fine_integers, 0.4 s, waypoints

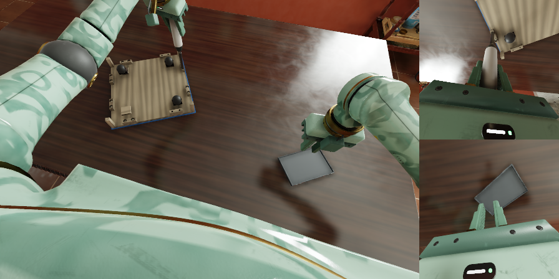R 408 -188 863, 0 0 -100, 9 -100 0, 20. L 670 294 941, 32 -6 -95, 17 99 0, 30. Base. Camera 137 18 1321, 42 13 -90, 29 -96 0
40808,-18845,86297,-31374,-1369,-70,1968,67043,29375,94095,2401,28014,-463,2964,0,0,0

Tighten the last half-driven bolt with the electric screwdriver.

40873,-18794,86325,-31376,-1369,-61,1968,67003,29342,93516,2341,28077,-405,0,2,-54,1
